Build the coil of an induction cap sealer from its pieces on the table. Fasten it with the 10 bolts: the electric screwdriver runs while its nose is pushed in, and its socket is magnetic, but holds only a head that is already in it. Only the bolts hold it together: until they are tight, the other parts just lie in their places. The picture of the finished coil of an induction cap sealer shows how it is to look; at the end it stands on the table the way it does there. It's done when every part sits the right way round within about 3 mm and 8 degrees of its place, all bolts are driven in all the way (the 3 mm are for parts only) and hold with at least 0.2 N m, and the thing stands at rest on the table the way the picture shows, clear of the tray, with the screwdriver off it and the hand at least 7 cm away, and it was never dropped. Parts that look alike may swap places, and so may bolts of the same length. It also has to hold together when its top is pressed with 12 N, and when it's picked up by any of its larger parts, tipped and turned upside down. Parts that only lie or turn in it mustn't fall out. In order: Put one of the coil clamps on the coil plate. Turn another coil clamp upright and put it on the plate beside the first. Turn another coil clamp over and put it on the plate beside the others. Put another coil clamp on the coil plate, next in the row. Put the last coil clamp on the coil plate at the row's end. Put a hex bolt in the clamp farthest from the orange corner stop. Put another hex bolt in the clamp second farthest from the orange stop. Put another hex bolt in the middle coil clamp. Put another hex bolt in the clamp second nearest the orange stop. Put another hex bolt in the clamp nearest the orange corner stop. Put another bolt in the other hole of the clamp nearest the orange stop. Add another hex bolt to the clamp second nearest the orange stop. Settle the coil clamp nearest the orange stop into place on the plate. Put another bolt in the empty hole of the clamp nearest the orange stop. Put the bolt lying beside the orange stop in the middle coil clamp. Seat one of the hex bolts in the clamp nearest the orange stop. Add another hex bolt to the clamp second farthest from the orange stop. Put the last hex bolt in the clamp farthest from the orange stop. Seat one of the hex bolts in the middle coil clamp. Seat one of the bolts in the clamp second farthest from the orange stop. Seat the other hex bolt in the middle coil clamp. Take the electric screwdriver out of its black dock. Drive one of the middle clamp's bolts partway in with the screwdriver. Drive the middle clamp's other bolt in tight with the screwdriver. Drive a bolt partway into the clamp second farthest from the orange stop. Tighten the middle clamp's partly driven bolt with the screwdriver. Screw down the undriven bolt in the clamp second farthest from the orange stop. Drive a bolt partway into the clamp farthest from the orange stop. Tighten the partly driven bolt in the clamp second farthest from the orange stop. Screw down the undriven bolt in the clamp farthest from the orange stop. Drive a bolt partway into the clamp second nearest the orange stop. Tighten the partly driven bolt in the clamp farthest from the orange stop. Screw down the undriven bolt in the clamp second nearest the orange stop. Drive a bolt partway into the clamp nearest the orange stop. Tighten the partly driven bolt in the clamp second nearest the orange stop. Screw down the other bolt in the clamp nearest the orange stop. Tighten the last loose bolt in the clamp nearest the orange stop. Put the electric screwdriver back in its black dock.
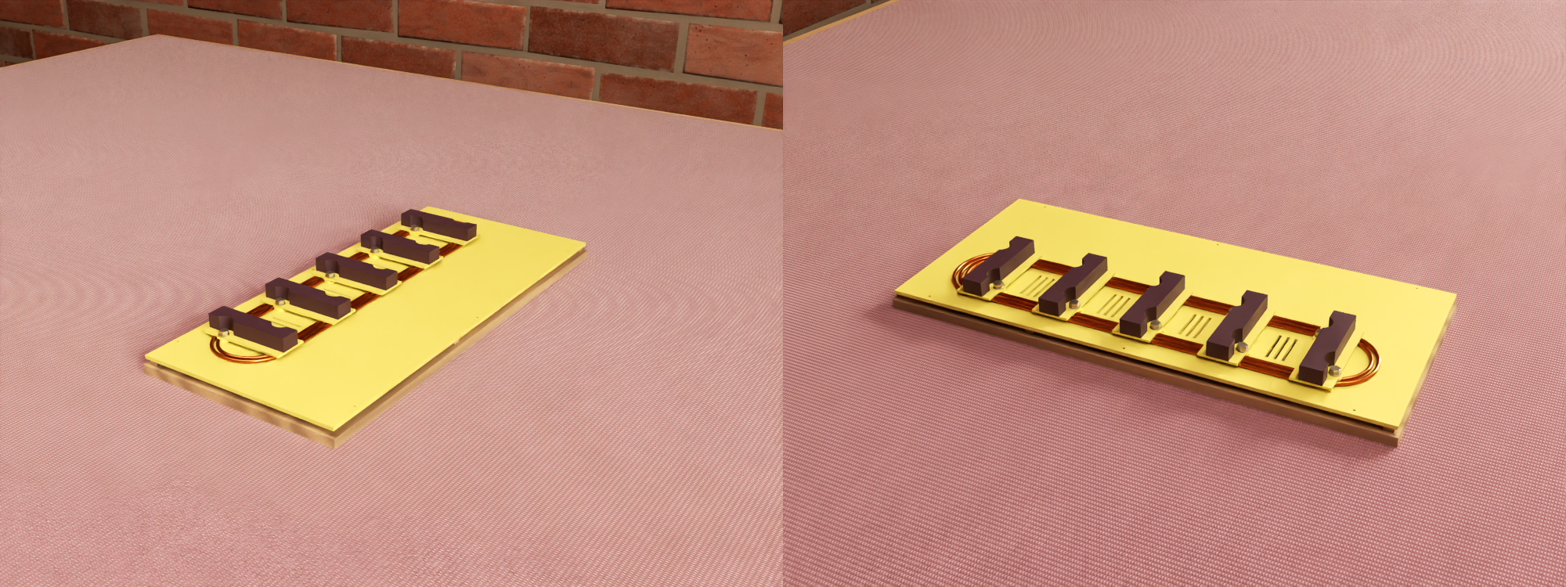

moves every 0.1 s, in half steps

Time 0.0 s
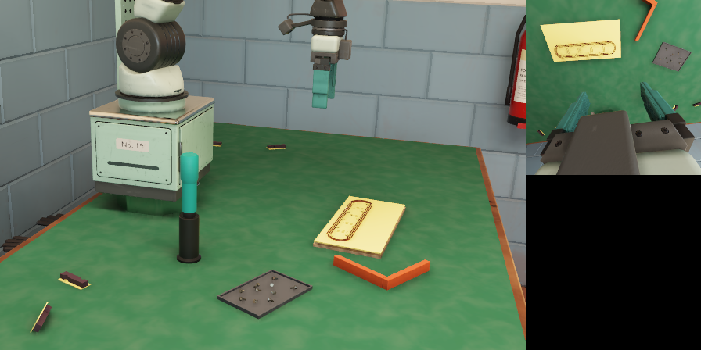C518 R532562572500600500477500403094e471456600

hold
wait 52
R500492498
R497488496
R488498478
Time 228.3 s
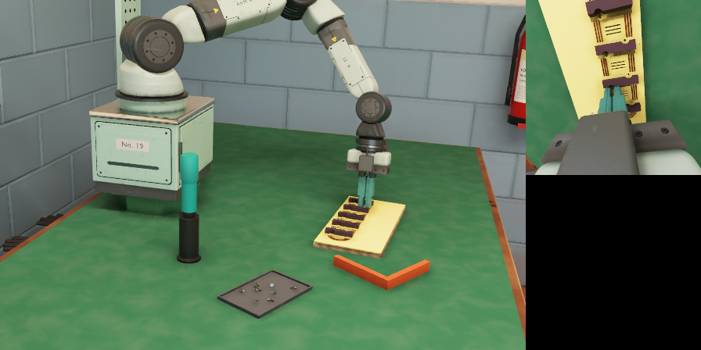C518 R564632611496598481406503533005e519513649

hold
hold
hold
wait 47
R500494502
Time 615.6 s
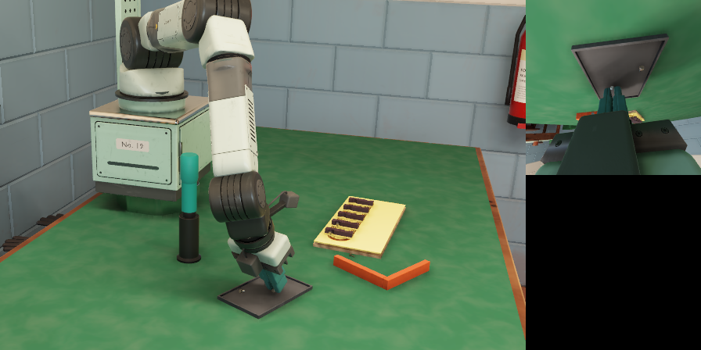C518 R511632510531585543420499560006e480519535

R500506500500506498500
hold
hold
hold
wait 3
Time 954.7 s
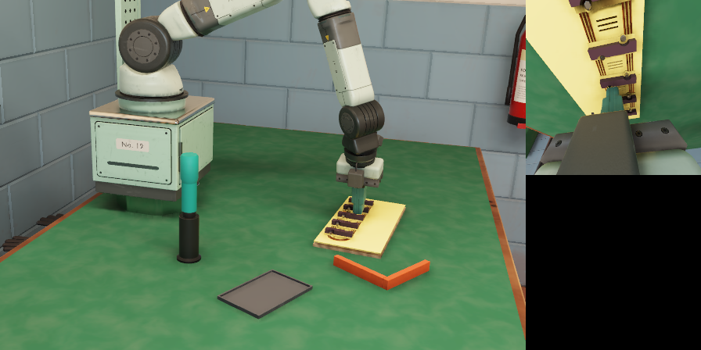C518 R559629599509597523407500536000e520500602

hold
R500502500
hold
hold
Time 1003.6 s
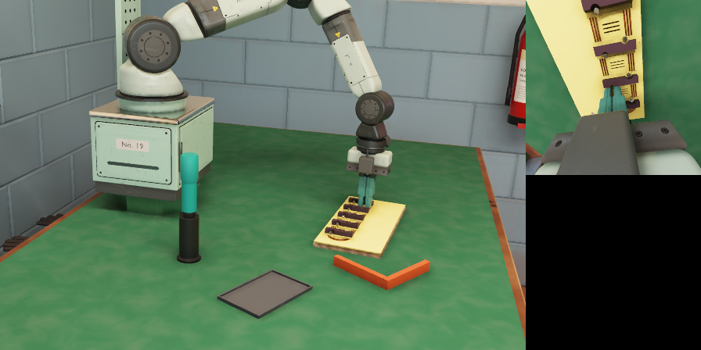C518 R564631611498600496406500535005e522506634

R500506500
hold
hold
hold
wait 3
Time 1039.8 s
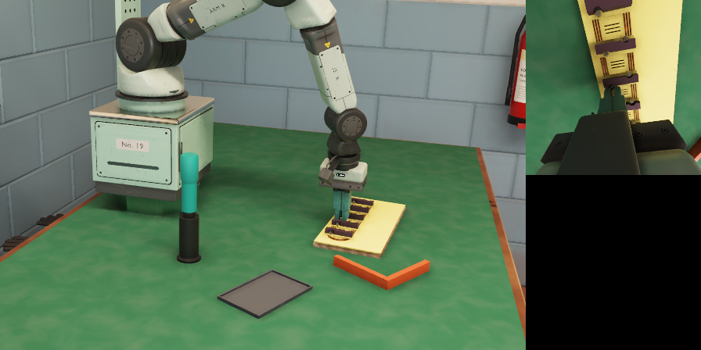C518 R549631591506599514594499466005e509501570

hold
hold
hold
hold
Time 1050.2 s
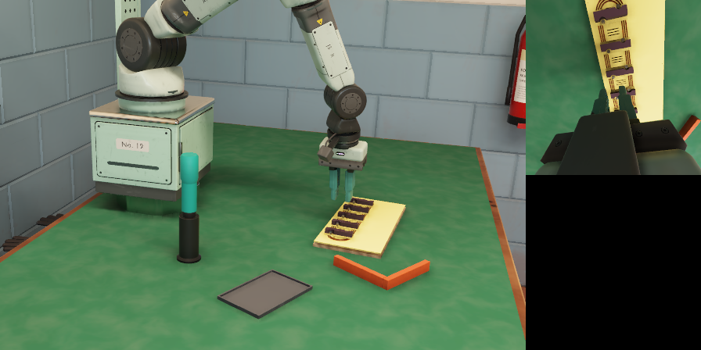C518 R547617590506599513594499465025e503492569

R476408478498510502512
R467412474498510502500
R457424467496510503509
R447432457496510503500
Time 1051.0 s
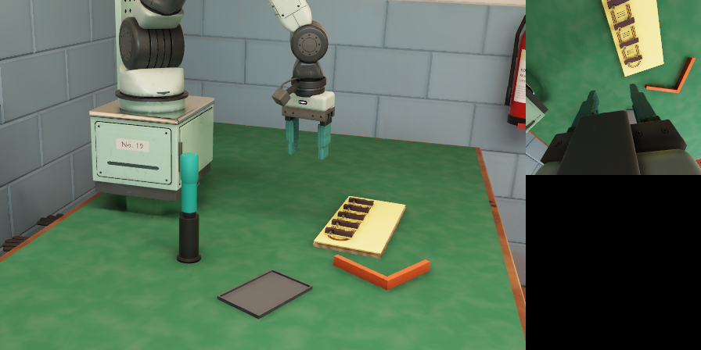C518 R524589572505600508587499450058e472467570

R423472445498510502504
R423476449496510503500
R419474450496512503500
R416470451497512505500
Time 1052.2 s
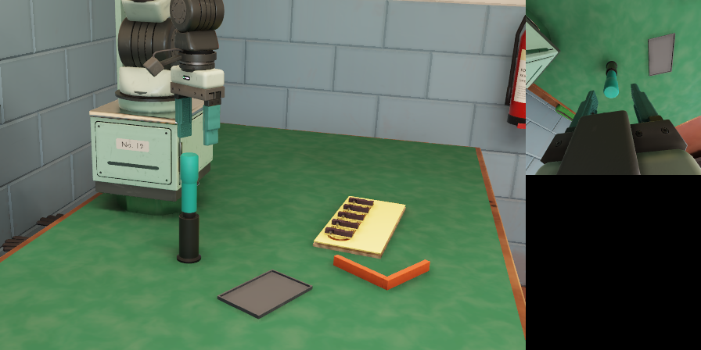C518 R470577543501600501573500432062e439454584

R471568487498504502500
R489586496
R498582500
R500560502
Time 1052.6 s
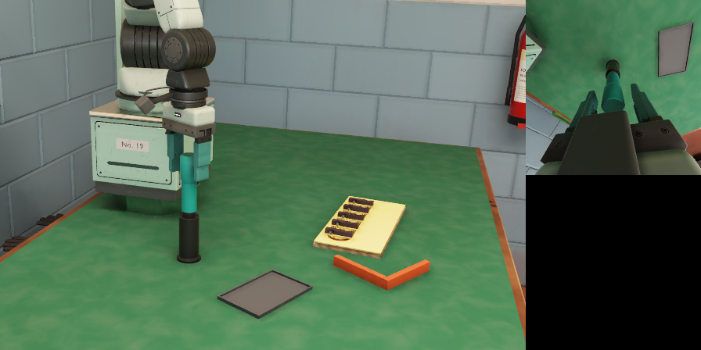C518 R468593542500600501572500431062e441462568

R500536500
R502520500
R502510500
hold
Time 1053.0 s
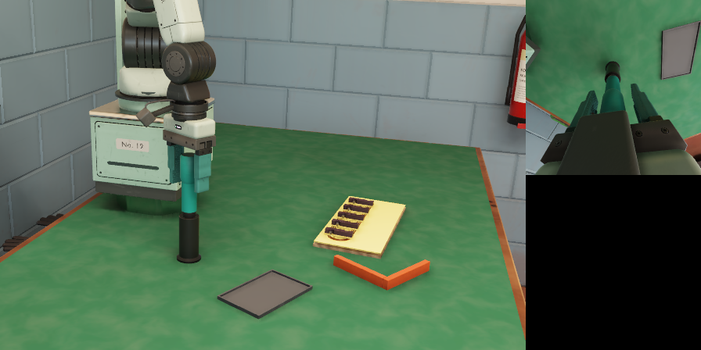C518 R468599542500600500572500431062e445465564

R500500500
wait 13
R500500500500500500460
R500500500500500500460
R500500500500500500460
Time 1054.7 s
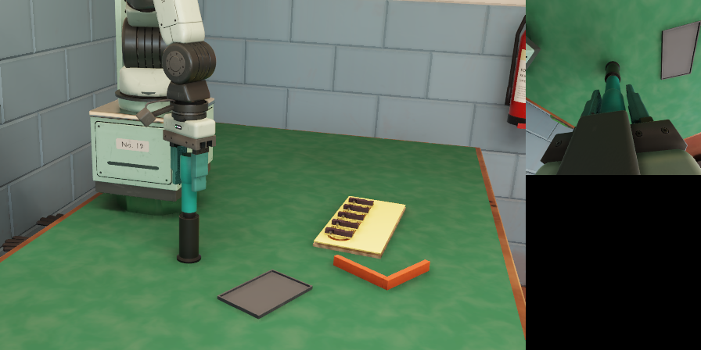C518 R468599542500600500572500431038e445465564

R500500500500500500460
R500500500500500500466
hold
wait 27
R502498500
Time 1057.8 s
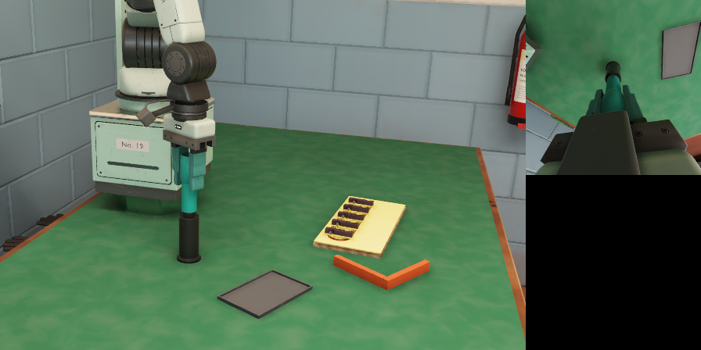C518 R468599542500600501572500431034e445465564

R502484500
R500462500
R498434500
R500410500
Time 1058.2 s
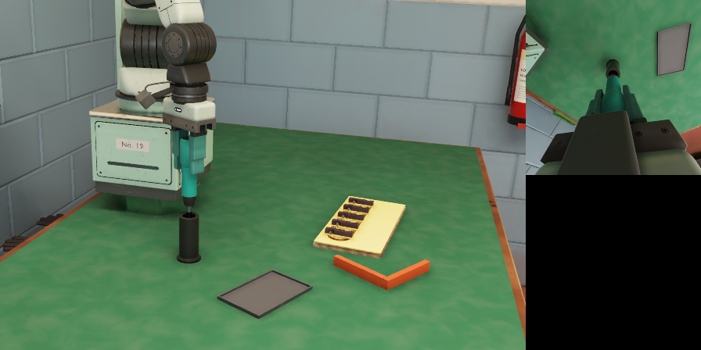C518 R468588542500600500572500431034e441460570

R502400500500502500500
R507408503500508500500
R528428511500516500500
R554448518500524500500
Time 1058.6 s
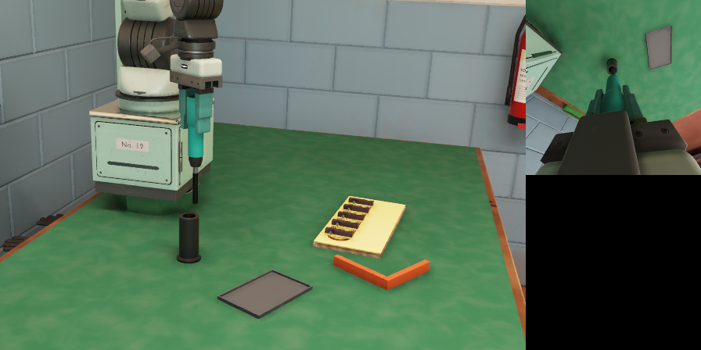C518 R472570544500600500566500425034e439453589

R576474525500532500500
R589494530500540500500
R591508532500540500500
R594514533502540498500
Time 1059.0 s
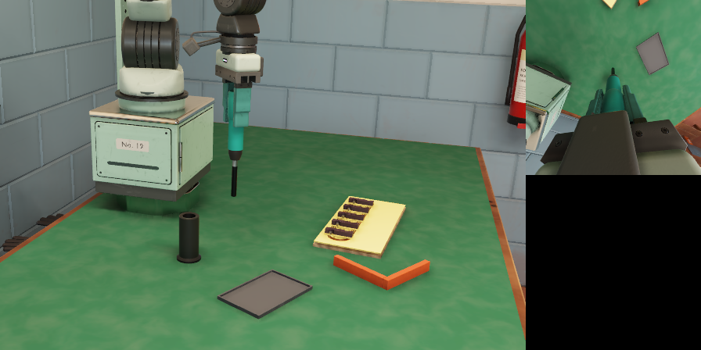C518 R491570550500600500542500409034e446453588

R592516534502542498500
R594516535500542500500
R594516533500542500500
R593514531500542500500
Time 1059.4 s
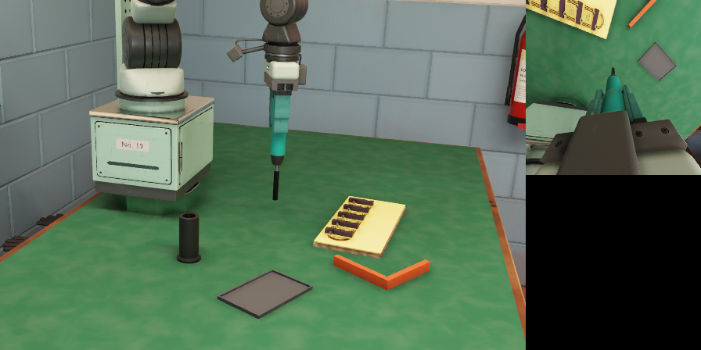C518 R512573558500600500511500401034e457457582

R596514533500542500500e563526478
R592516534500542500500
R592524534500542498500
R585534531500540498500
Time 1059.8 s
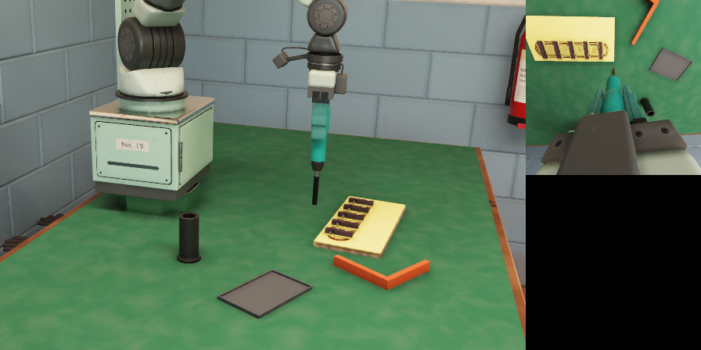C518 R532578565500600500480500402034e472463578

R574550527500534500500
R561560521500526500500
R532552510500514500500
R513540504
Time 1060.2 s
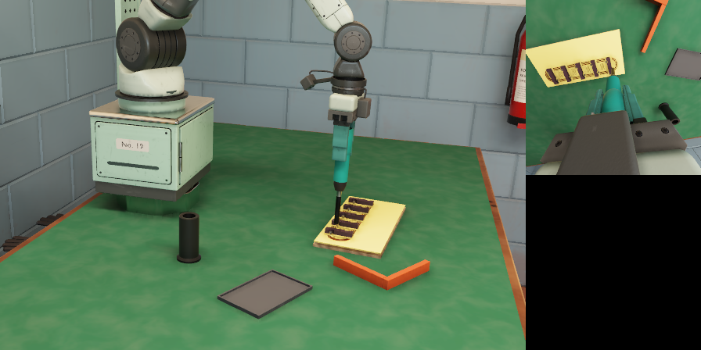C518 R543590569499600500465500406034e487472577

R502524500
R498512498500500498500
R498502498
hold
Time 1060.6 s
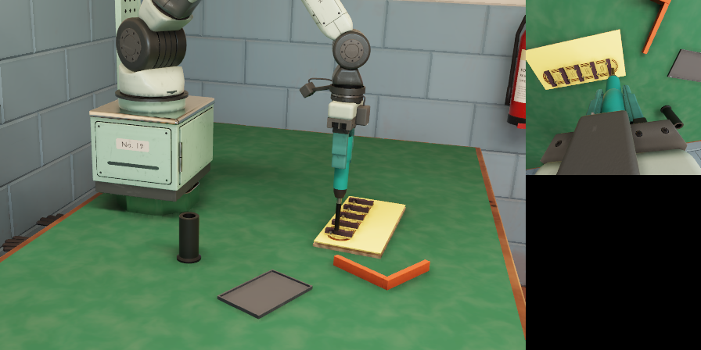C518 R543593568500600500464500407034e489474576

hold
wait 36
R500490502
R503482507
R512480530
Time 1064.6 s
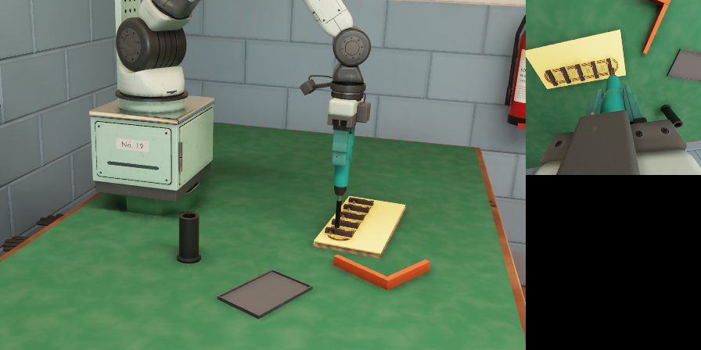C518 R543591569500600500465500407034e488473576

R523482559
R531490582
R532500586
R526508574e528508529
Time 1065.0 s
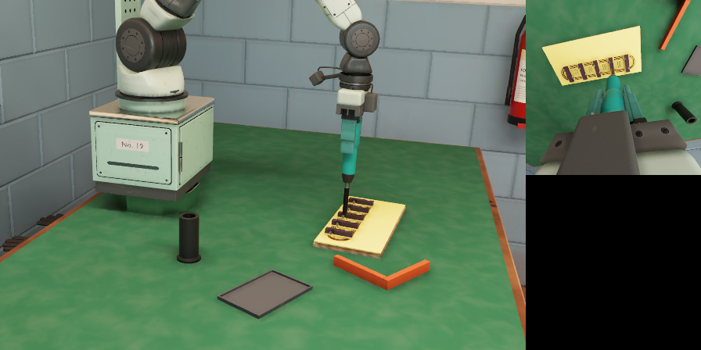C518 R549589585500600500465500407034e492472585

R521510557
R512512534
R505512515
R500508502
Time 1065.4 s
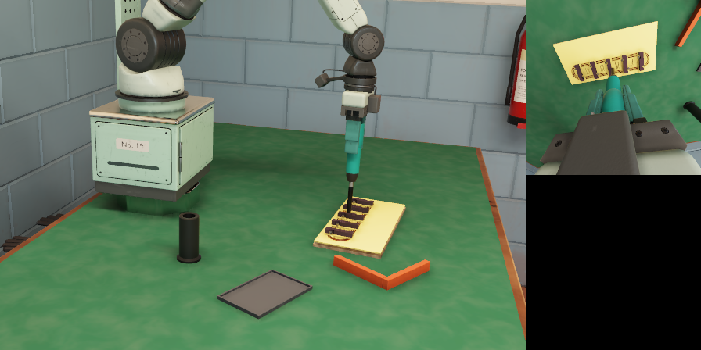C518 R552592593500600500464500407034e496474588

hold
hold
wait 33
R494498503
R489498506
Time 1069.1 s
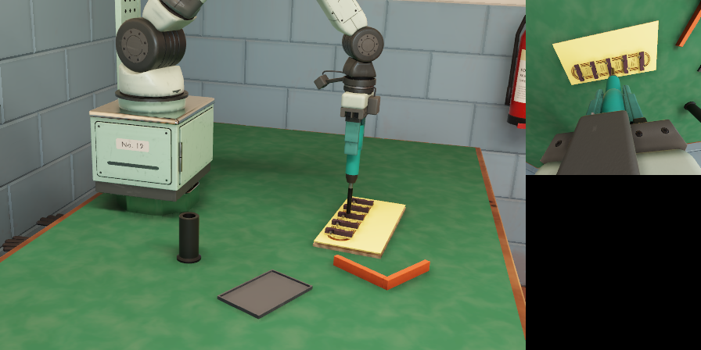C518 R552593593500600500465500406034e496474588

R487498506
R489498506
hold
hold
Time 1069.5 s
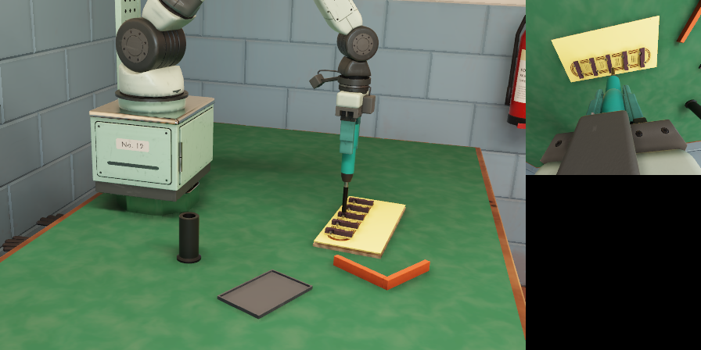C518 R550593595500600500465500406034e496473589

hold
hold
hold
hold
hold
R498498500
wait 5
R500500500
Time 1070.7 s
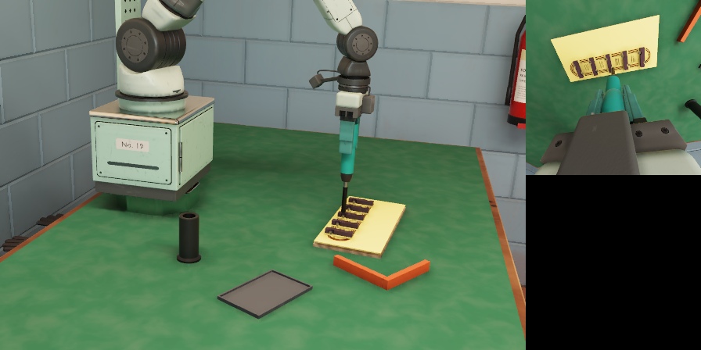C518 R549593595500600500465500406034e495473589

R500500502498500500500
R498502502
R500502502
R500504500
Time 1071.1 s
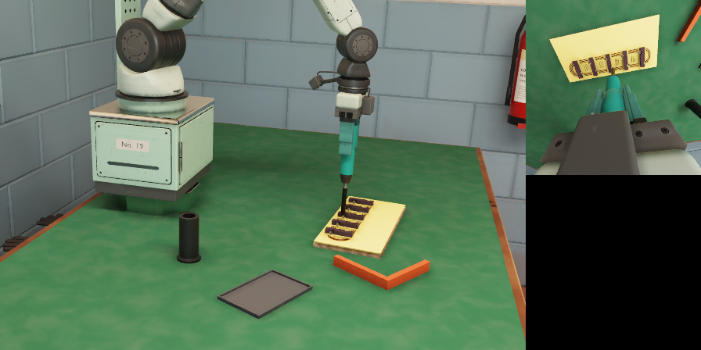C518 R549593595500600500465499406034e496473589

R500504500
hold
hold
hold
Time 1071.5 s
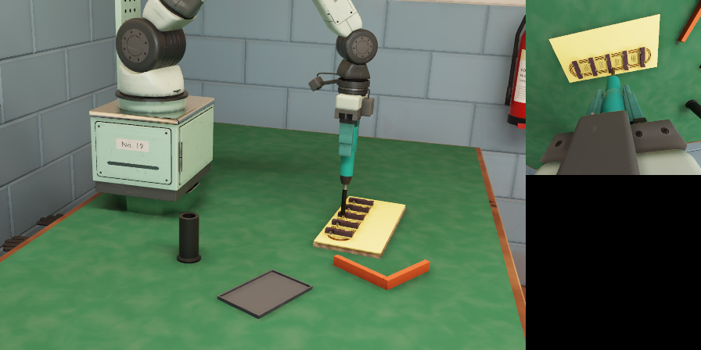C518 R549594595500600500465499406034e496474589

hold
Re504496522
hold
hold
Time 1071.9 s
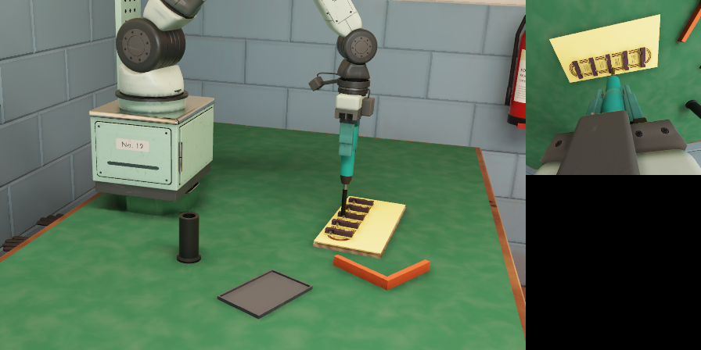C518 R549594595500600500465499406034e497473592

hold
hold
hold
hold
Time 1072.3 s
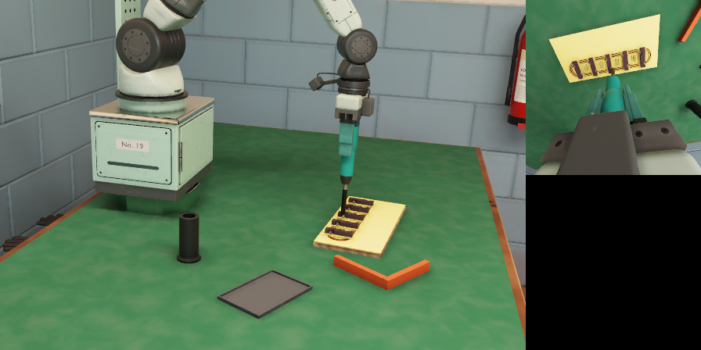C518 R549594595500600500465499406034e497473592

hold
hold
hold
hold
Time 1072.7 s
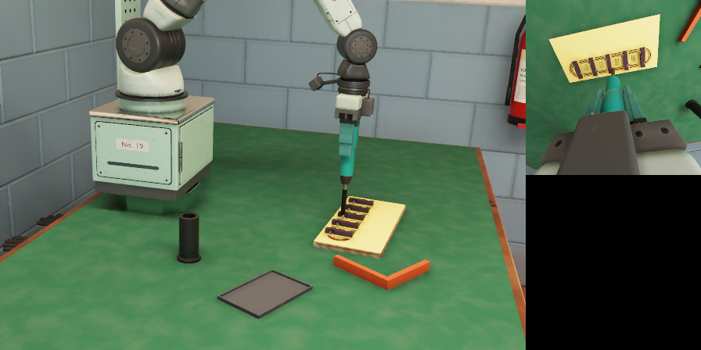C518 R549594595500600500465499406034e497473592

hold
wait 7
R502498502
hold
R500498500498500500500
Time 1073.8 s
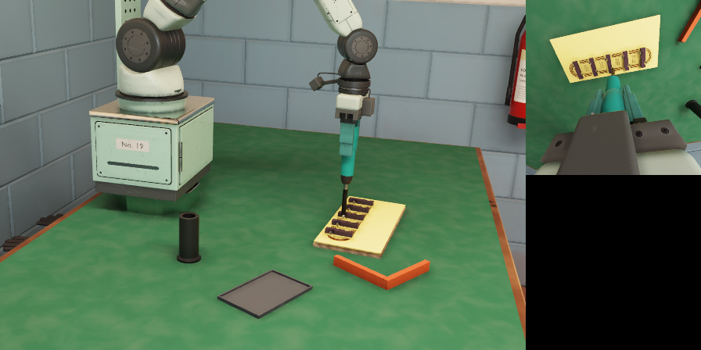C518 R550594595500600500465499406034e497473592

R500498500
hold
hold
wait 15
R500500500
